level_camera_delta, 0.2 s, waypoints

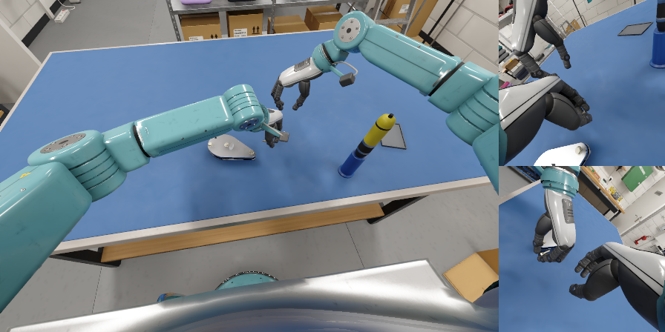R 114 402 461, 0 100 0, -98 0 20, 25, tips 15 27 124, 24 67 126, 6 67 125. L 70 461 372, 13 99 -7, -41 -1 -91, 6, tips 15 -37 124, 21 -57 125, 4 -59 125. Base. Head -8 58. Camera 1294, 0 85 53, 100 0 0

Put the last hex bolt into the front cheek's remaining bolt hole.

R500500500500500500501t500500500i500500500m500500500 L449482523485485465496t500498500i501500499m500502499 B500500500 E502499
